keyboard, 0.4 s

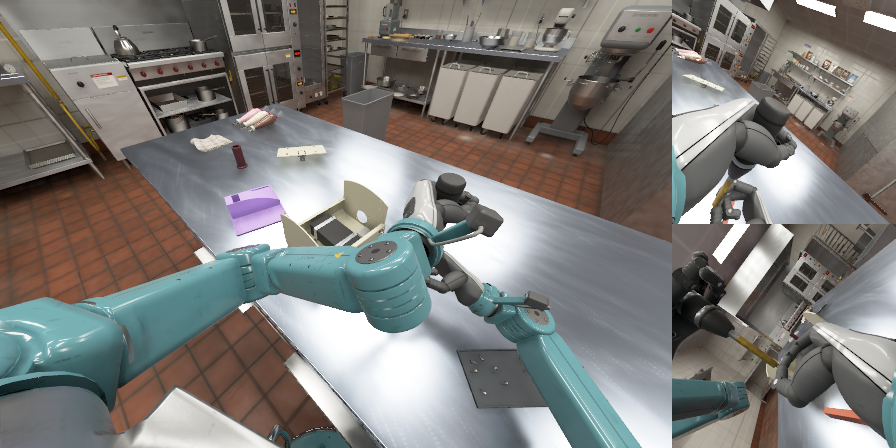R 146 369 251, -98 -17 -12, -12 -2 99, 0, tips 19 40 106, 19 53 107, 7 44 64. L 206 222 269, 93 26 27, 27 4 -96, 0, tips 15 -44 122, 21 -47 125, 5 -42 122. Base. Head 21 45. Camera 527, 0 70 71, 100 0 0

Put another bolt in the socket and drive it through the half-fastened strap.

L> w2
